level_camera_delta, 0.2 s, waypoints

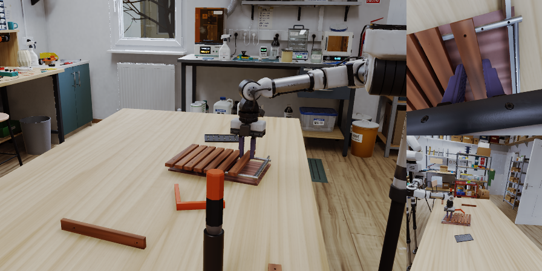R 156 443 1237, 0 100 -1, 92 -1 -38, 26. Base. Camera 494, 0 29 96, 100 -1 0

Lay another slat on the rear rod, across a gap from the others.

R499504499500500500475 B500500500
